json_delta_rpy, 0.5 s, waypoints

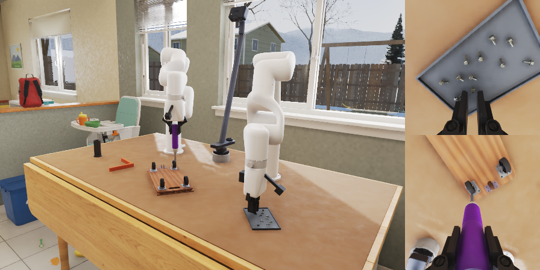R 303 -74 217, -1 -1 -100, 42 -91 0, 31. L 450 471 38, 0 0 -100, 100 10 0, 12. Camera 1305 929 500, -76 -62 -21, -64 77 2

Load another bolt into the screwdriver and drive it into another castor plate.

{"right": {"position": {"x": -0.9, "y": -1.1, "z": -4.3}, "rotation": {"roll": -0.1, "pitch": 0.1, "yaw": 0.0}, "grip": 0.00}, "left": {"position": {"x": 0.7, "y": 2.0, "z": -7.8}, "rotation": {"roll": 0.0, "pitch": 0.0, "yaw": 1.6}}}
